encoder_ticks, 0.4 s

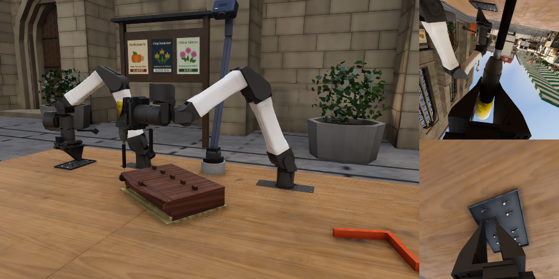R joints -73 17 109 54 90 -64, 115 -611 20, 0 -1 -100, 16 99 -1, 21. L joints 48 26 96 -33 34 0, 321 -197 225, -24 -97 1, 97 -24 1, 29. Camera 1119 433 368, -91 -37 -19, -38 93 1
1220,2240,3285,2663,3072,1325,21,2591,2339,3142,1673,2434,2050,29

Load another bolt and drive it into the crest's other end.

1220,2250,3285,2662,3072,1325,21,2591,2339,3142,1673,2434,2050,24
